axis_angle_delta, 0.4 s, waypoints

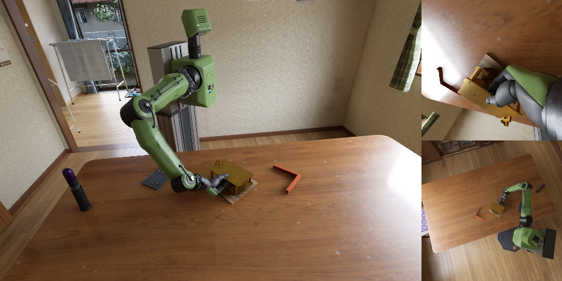R 362 -345 833, 31 95 6, 4 4 -100, 0, tips 15 41 125, 23 54 125, 6 54 125, -10 43 56. Base. Camera 671 -997 1440, -42 75 -51, 89 46 -6

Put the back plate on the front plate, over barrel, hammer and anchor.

position: -0.2 0.1 0.1; rotation: -0.02 0.03 1.00 1.1; thumb: 0.1 1.3 -0.4; index: -0.2 -0.9 -0.4; middle: 0.0 -0.7 -0.3; ring: 0.0 0.0 0.0
base: 0.0 0.0 0.0
